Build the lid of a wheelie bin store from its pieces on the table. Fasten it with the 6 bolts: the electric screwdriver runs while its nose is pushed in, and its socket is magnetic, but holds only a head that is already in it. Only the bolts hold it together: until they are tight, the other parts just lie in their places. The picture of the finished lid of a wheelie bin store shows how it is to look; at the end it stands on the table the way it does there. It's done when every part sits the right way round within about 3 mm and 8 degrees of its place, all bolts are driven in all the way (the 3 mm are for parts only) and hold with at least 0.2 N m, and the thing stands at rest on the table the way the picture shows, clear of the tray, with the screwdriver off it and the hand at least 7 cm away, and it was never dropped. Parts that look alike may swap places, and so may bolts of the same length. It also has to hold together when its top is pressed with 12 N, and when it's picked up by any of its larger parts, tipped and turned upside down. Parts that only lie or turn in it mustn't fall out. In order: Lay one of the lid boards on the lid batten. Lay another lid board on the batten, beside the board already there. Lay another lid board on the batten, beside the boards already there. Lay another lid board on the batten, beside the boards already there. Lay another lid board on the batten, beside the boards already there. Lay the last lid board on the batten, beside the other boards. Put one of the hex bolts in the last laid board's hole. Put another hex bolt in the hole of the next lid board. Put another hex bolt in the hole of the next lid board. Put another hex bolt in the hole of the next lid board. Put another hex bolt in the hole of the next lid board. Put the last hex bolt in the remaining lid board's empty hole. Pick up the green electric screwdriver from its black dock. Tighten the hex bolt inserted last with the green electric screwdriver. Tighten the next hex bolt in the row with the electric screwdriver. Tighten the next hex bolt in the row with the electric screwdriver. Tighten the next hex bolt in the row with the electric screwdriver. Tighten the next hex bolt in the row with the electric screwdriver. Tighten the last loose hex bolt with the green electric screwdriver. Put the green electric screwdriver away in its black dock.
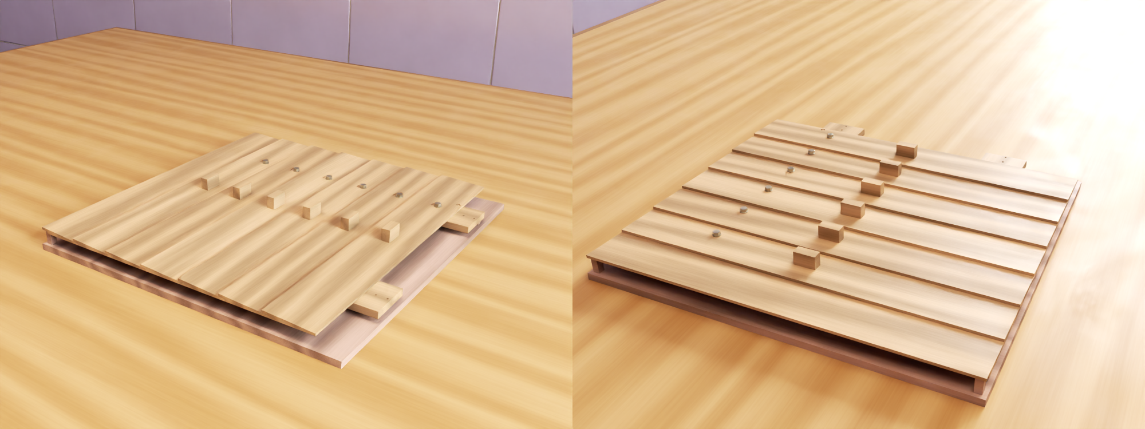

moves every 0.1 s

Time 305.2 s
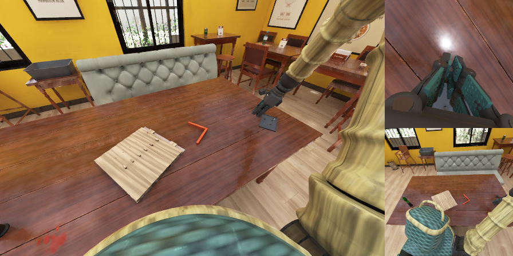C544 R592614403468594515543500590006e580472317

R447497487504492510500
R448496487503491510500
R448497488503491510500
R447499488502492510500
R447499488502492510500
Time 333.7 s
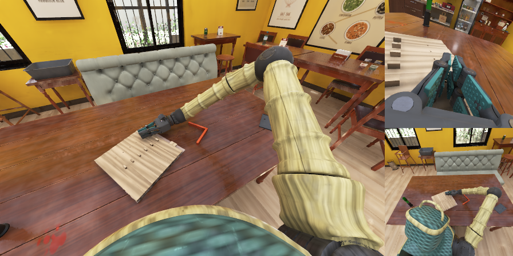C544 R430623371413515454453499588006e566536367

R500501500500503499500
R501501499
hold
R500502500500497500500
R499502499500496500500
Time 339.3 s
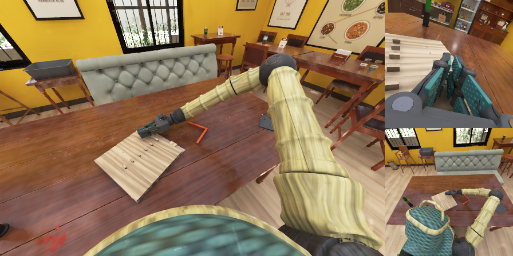C544 R429622370412516455454499589006e572541367

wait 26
R500501500
R500502500
R500503500
R500504500
R500503500
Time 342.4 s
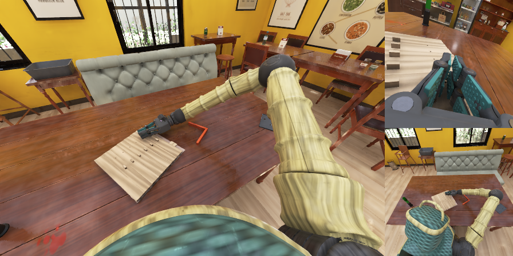C544 R429623371412516455454499589006e572542367

R500502500
R500503500
R499503500
R499501500
hold
hold
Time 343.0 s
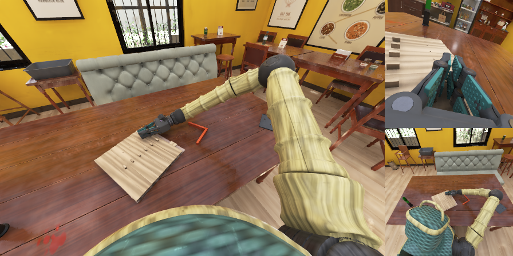C544 R429623371412516455454499589006e572542367

hold
hold
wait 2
R499503501
hold
hold
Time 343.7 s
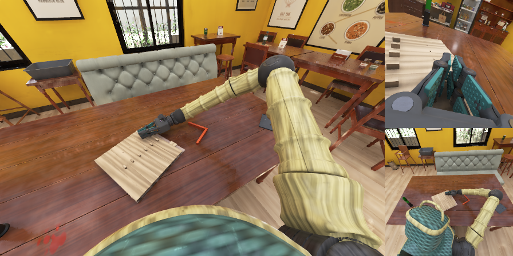C544 R429623371412516454454499589006e572542368

R499502500
hold
R500502499
R500502499500499500500
hold
hold
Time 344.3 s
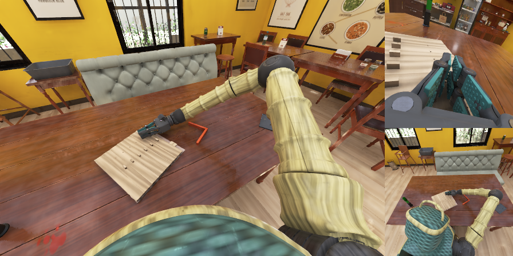C544 R429623371413515454453499588006e572542368

hold
hold
R499502499
hold
R499502500
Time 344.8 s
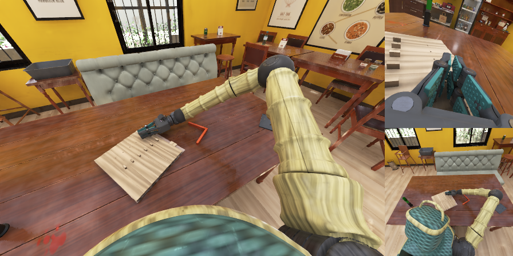C544 R429623371413515454453499588006e571542368

hold
R500502500
R501502500
hold
R501502499
R501502498
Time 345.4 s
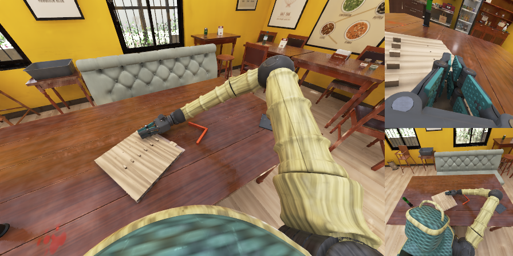C544 R429623371413515454453499588006e572543368

hold
R501502497
R499502498
hold
R498502498
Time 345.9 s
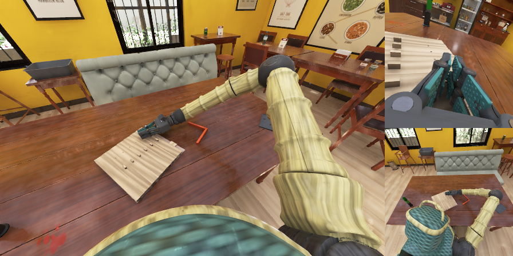C544 R429623370413516454453499588006e572542368

R497502499
R496502500
R496502501
hold
R499502501
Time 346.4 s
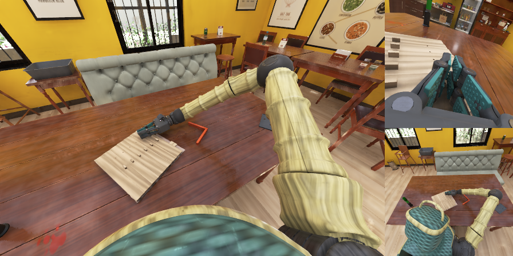C544 R428623371413516454453499588006e571542368

R501502502
hold
R502502501
R503502501
R504502500
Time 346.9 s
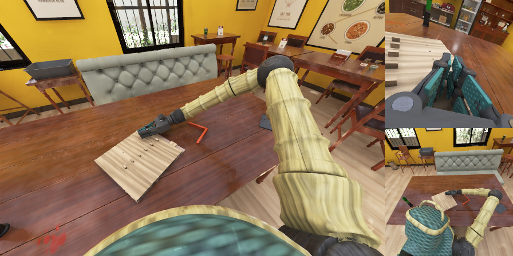C544 R429623371413515454453499588006e571543368

hold
R503502499
R502502498
R501502497
hold
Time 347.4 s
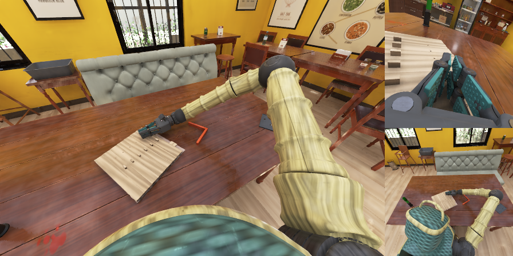C544 R430623371412515454453499588006e572542367

R500502496
R500502496
R499502496
R498502496
R497502497
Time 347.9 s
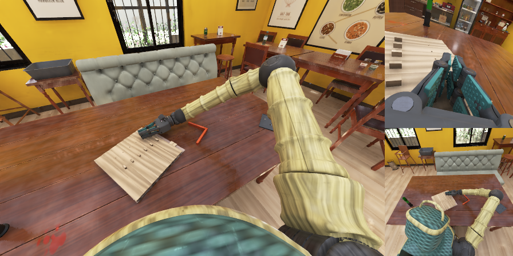C544 R430623370413516454453499588006e572542367

R497502497
R496502498
hold
R497502499
R497502500
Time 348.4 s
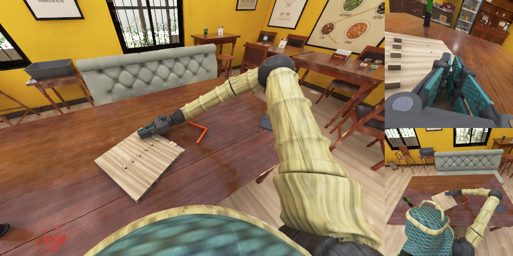C544 R429623370413516454453499588006e571542368

hold
R496502501
R496502501
R496502501
R498501500
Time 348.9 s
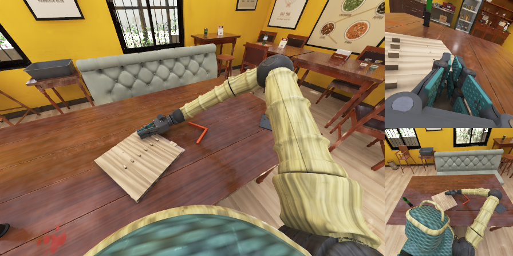C544 R428623371413516454453499588006e570542368

R499502500
R500502501
hold
R501502502
R502502503
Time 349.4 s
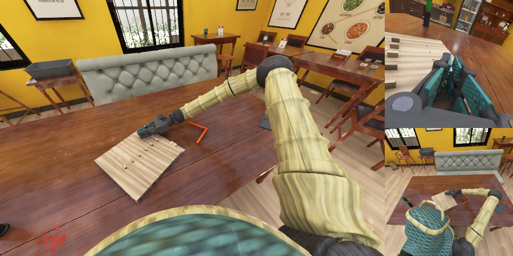C544 R428623371413515454453499588006e571543368

hold
R502502502
R503502501
hold
R502502501
